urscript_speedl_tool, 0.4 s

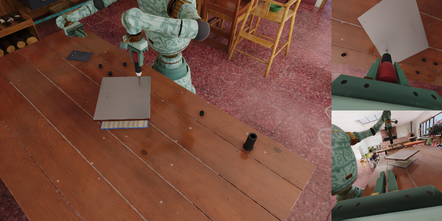R -510 794 1350, 76 4 -64, -64 0 -77, 9. L -139 690 938, -1 100 0, -76 -1 65, 37. Base. Camera 972, -1 74 67, 100 1 0

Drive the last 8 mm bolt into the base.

speedl(in_tool([0.000, 0.000, 0.000, 0.00, 0.00, 0.00]), a=5) # right
rq_move(233) # right
speedl(in_tool([0.004, -0.023, 0.037, 0.00, 0.00, 0.00]), a=5) # left
rq_move(255) # left
set_base([0.000, 0.000, 0.000])
